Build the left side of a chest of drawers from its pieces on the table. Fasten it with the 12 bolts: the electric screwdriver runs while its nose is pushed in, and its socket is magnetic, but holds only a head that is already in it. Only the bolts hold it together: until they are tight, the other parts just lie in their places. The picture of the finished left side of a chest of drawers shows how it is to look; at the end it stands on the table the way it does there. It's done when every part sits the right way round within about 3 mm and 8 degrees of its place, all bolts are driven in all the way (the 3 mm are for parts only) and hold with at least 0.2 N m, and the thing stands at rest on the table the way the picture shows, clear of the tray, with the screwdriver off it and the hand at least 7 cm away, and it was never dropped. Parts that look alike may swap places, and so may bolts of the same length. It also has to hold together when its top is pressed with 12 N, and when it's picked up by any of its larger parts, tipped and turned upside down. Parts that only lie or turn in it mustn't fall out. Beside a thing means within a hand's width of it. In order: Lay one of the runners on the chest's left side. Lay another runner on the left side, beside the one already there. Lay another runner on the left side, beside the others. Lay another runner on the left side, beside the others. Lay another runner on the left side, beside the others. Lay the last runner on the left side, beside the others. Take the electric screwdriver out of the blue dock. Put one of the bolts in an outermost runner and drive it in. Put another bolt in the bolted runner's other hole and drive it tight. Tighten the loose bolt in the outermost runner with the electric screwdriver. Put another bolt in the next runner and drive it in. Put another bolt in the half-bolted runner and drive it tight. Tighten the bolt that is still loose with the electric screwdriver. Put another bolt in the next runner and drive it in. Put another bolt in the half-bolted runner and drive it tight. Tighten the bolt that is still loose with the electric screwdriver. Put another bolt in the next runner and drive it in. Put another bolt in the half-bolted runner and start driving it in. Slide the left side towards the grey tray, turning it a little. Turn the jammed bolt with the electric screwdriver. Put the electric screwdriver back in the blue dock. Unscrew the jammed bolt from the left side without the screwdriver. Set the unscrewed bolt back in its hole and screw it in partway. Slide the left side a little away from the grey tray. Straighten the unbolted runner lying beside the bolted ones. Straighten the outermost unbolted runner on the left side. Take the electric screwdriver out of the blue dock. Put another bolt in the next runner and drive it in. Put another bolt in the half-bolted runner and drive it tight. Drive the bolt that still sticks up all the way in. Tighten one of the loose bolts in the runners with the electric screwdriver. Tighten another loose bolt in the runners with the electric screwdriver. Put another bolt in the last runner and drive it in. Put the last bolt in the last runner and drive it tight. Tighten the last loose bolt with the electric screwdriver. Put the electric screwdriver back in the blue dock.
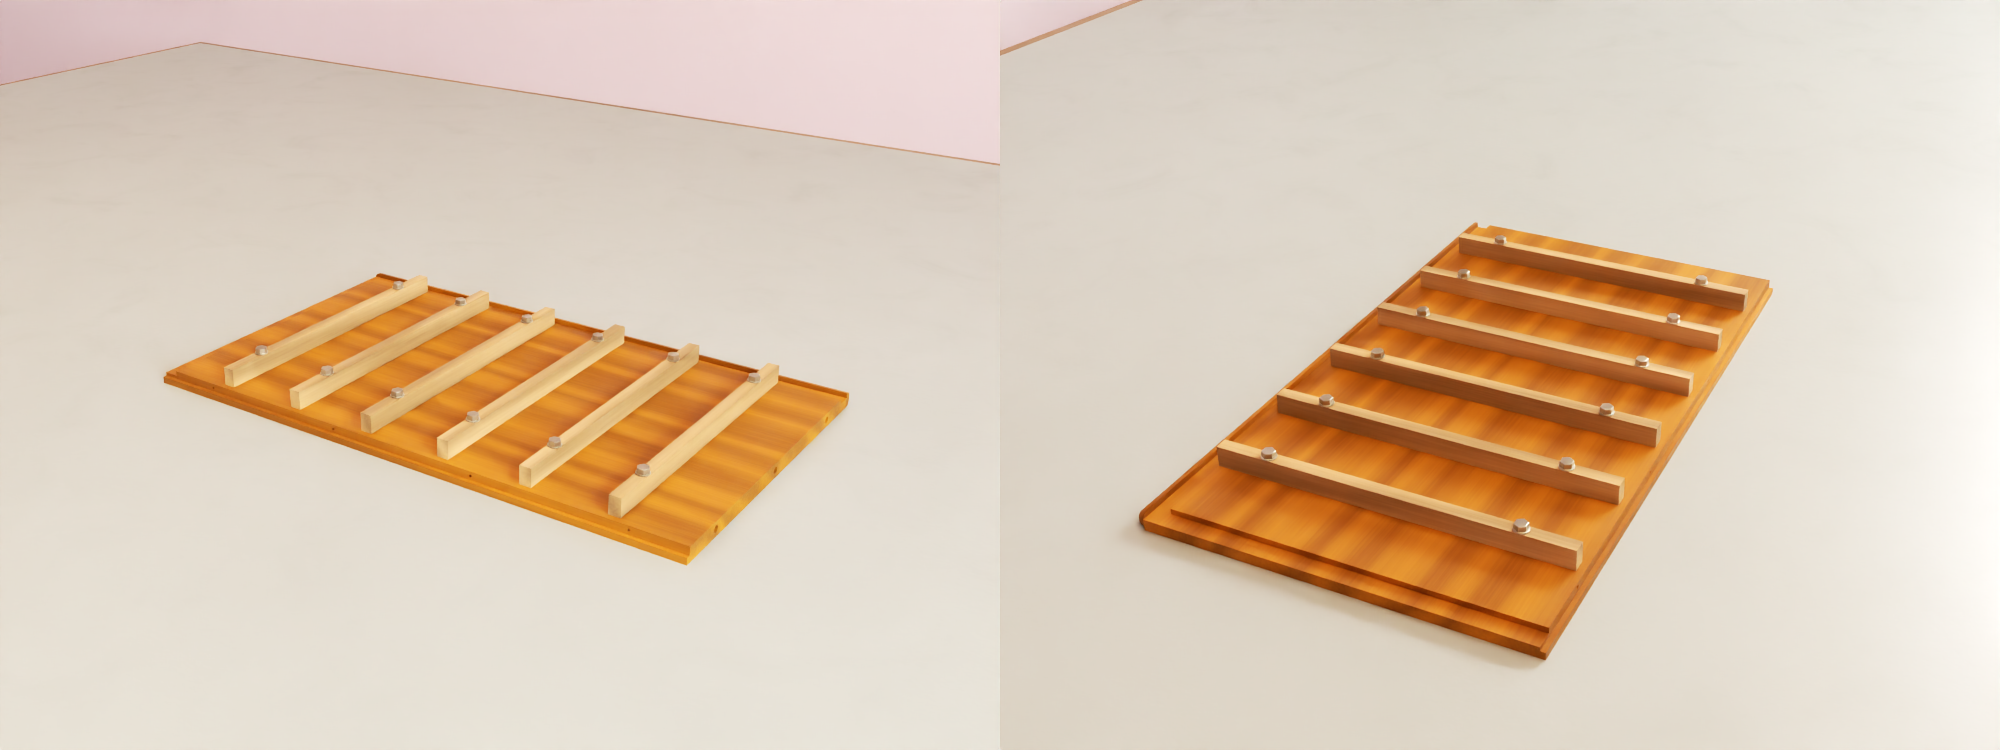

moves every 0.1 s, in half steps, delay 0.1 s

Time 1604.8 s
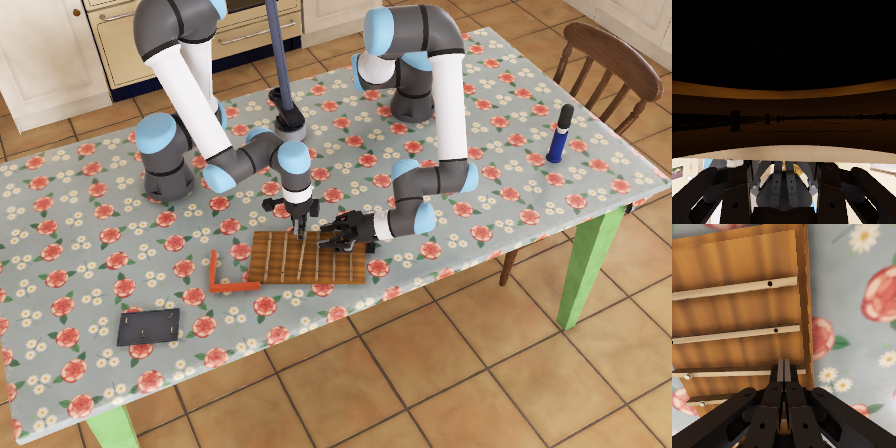C547 R471839555501600500514500599000 L485837553408537513486499401051

hold
hold
hold
hold
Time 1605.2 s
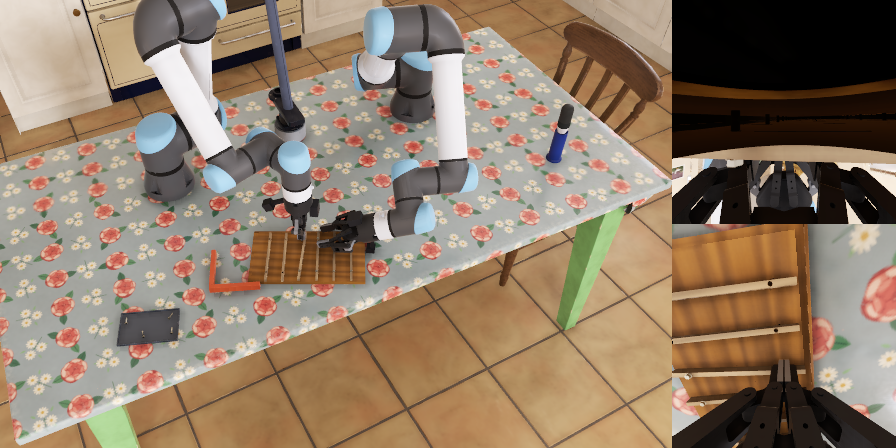C547 R471839555501600500514500599000 L485837553408537513486499401051

hold
hold
hold
hold
